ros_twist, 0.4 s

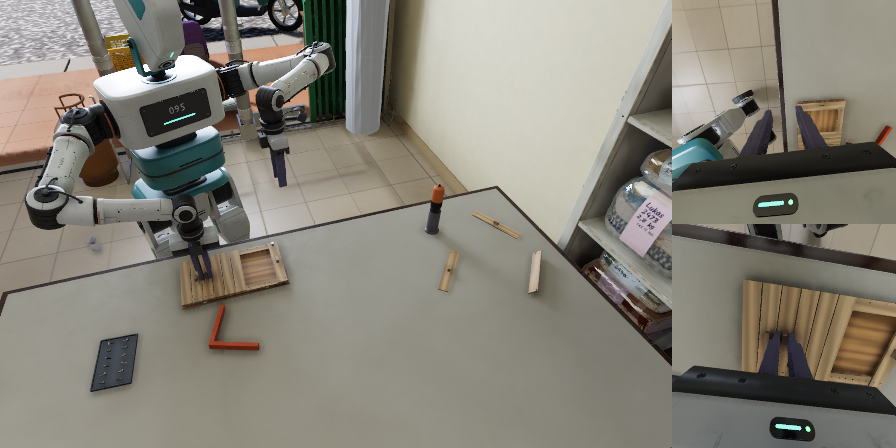R 418 -138 791, 0 0 -100, 39 92 0, 14. L 400 171 993, 1 0 -100, 95 -31 0, 43. Base. Camera 1353 -382 1761, -58 47 -66, 64 77 -2

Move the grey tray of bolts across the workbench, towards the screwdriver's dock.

right_twist: {linear: {x: -0.001, y: 0.001, z: 0.072}, angular: {x: 0.00, y: 0.00, z: 0.00}}
right_gripper: {position: 0.014}
left_twist: {linear: {x: 0.000, y: 0.000, z: 0.000}, angular: {x: 0.00, y: 0.00, z: 0.00}}
left_gripper: {position: 0.043}
cmd_vel: {linear: {x: 0.000, y: 0.000}, angular: {z: 0.000}}
